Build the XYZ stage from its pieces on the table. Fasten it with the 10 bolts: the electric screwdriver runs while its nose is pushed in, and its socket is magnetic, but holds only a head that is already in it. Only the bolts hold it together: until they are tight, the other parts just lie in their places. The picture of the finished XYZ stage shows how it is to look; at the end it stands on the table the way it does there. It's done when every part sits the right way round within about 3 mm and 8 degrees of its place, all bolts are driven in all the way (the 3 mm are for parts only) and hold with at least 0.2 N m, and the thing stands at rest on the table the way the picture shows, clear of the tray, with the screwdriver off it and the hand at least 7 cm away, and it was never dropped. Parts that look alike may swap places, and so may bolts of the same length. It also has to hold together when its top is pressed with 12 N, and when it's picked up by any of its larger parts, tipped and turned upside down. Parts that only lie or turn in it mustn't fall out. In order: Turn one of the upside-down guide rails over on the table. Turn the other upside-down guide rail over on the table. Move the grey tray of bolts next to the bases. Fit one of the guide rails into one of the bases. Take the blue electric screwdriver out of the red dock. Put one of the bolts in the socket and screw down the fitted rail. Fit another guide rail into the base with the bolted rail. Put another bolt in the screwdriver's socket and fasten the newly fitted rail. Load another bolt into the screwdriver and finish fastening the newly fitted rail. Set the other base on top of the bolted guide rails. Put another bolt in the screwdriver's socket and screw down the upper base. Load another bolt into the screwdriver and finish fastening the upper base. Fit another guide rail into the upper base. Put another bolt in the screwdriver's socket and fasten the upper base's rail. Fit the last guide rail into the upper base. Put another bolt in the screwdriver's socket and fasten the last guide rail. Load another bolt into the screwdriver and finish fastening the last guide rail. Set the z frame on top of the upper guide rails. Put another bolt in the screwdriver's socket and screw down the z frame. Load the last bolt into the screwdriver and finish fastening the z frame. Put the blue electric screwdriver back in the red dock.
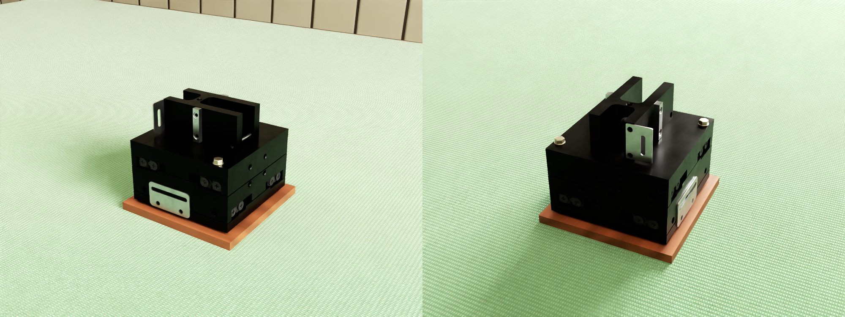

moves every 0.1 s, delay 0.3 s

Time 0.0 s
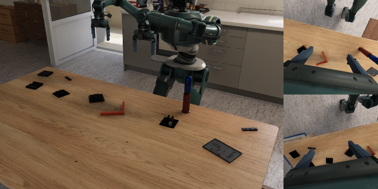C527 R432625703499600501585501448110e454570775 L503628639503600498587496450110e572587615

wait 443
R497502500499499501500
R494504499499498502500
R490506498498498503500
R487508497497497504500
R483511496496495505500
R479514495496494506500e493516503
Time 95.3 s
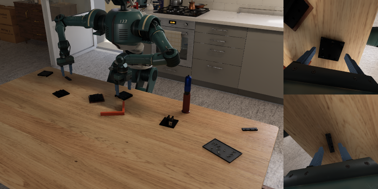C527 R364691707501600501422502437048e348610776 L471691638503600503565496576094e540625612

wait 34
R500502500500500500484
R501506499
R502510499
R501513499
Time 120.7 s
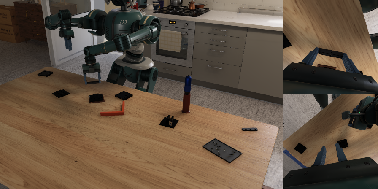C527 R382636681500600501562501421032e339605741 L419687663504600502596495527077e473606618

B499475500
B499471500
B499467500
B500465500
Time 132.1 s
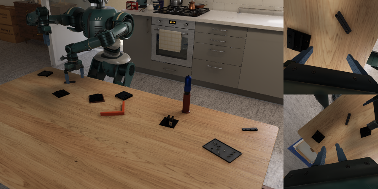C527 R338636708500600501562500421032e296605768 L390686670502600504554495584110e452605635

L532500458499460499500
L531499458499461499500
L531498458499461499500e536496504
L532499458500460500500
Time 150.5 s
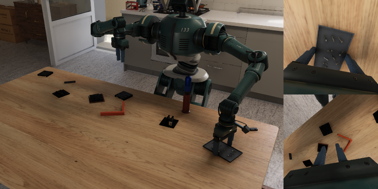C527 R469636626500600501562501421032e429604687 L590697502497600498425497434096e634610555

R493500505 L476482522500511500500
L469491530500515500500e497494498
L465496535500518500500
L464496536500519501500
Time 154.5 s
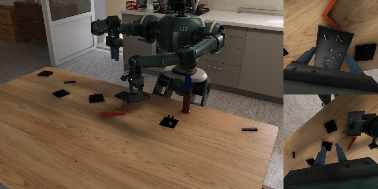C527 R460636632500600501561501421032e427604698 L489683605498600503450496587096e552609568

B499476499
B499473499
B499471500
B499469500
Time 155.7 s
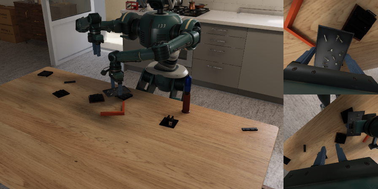C527 R428636654500600501561501421032e395604719 L457683627498600503451496587096e520609589

B499460499
B499460499
B498461500
B498462500
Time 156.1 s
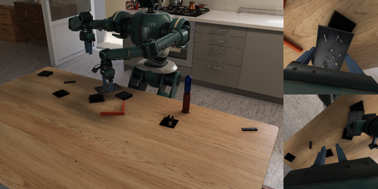C527 R416636662500600501561501421032e385604726 L444683635498600503451496587096e510609596

B498463500
B499464499
B499465499
B499467500
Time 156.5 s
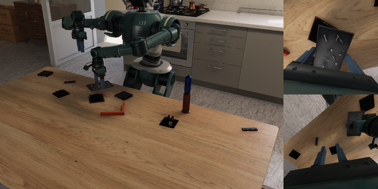C527 R401636673500600501561501420032e368604738 L429683646498600503451496587096e492609608

B499470500
B499472500
B499474500
B499477500
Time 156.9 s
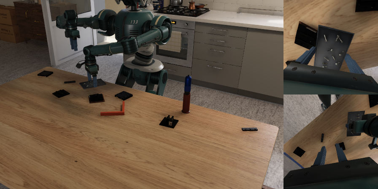C527 R389636681500600501560501420032e356604746 L417683653498600503451496587096e481609616

B499480499
B499483499
B499486500
B500489500
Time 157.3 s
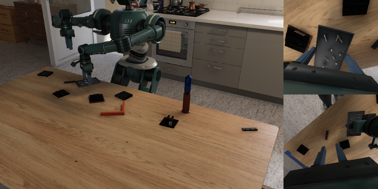C527 R381636687500600501560501420032e348604752 L409683659498600503451496587096e472609622

B500492500
hold
B500499500
hold
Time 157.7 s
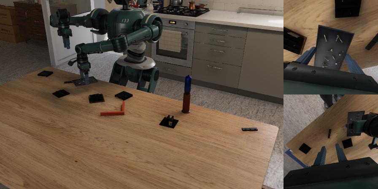C527 R376636689500600501560501420032e344604755 L405683662498600503451496587096e468609624

hold
hold
hold
hold
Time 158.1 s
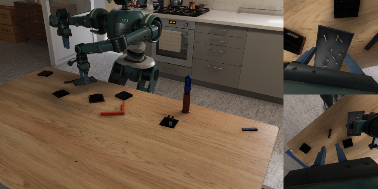C527 R376636689500600501560501420032e343604755 L405683662498600503451496587096e468609624

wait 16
L500498500
L500504500
L499511500
L498521500
L497526500
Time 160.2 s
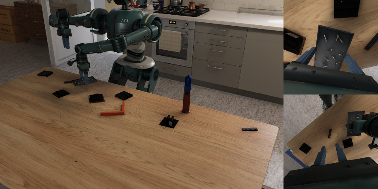C527 R376636689500600501560501420032e343604755 L405683662498600503451496587096e468609624

L498523500
L499513500
L500504500
hold
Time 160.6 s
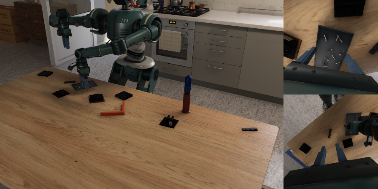C527 R376636689500600501560501420032e343604755 L404694662499600503451496587096e466616627

L500497500
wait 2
L500498500
L499500500
L499501500
L499500500
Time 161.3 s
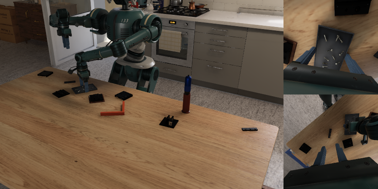C527 R376636689500600501560501420032e343604755 L404697662498600503451496587096e466617627

L500499501
L500500501
L500500501
L500497500
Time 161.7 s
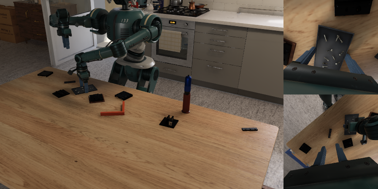C527 R376636689500600501560501420032e343604755 L403698662498600503451496587096e466618627

hold
hold
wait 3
L500500500500500500514
hold
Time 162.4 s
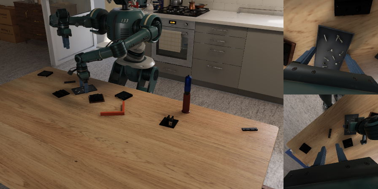C527 R376636690500600501560501420032e343604755 L403698662498600503451496587096e466618627

hold
hold
hold
hold
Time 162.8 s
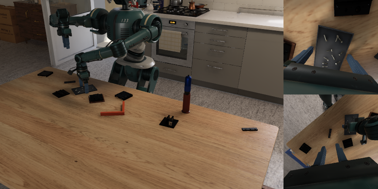C527 R376636690500600501560501420032e343604755 L403698662498600503451496587110e466618627

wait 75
L501497500
L501492499500499501500
L505484496500497501500
L512476490500493500500
L519470484500488499500
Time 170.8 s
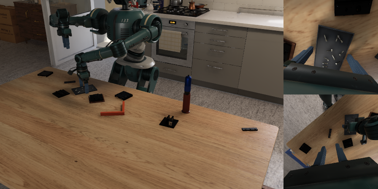C527 R376636690500600501560501420032e343604755 L403697662498600503451496587110e467617627

L524468479500484500500
L528466476500482500497
L531465475500482499507
L532465475500481499500
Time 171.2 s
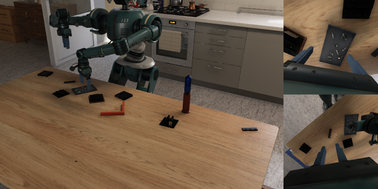C527 R376636690500600501560501420032e343604755 L408689658497600503442496582110e471612622

L531465475500481499500
L531465475500482499500
L532465475500482499500
L532467476501481500500
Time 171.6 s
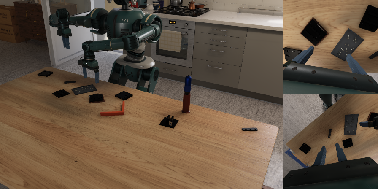C527 R376636690500600501560501420032e343604755 L420674647496600502423496563107e486603613

L532467476501481500500
L532466476500481499500
L532466476500482499500e539481501
L531466476500482499500
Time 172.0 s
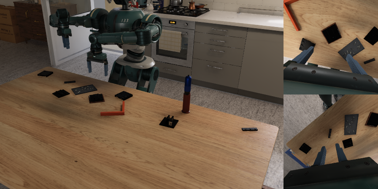C527 R376636690500600501560501420032e343604755 L436657636495600501407495536107e509593607

L529466476500482499500
L523470479500484499500
L516479485500489500500
L510488491500494500500
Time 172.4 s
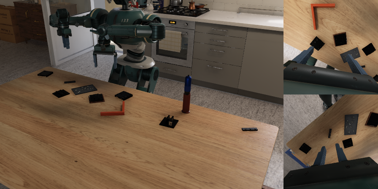C527 R376636690500600501560501420032e343604755 L449643625496600500401496510107e525586608

L505495496500497499500
hold
hold
hold
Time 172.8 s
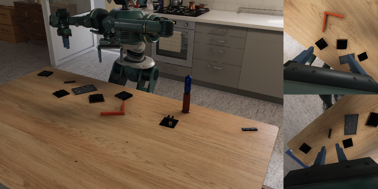C527 R376636690500600501560501420032e343604755 L455635620496600500400496496107e530584610

hold
B500501500
B500503500
B499505500
B499506500
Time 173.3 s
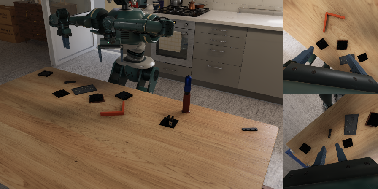C527 R376636690500600501560501420032e343604755 L455635620496600500400496495107e530584610

B499508500
B498510500
B498512500
B498514500
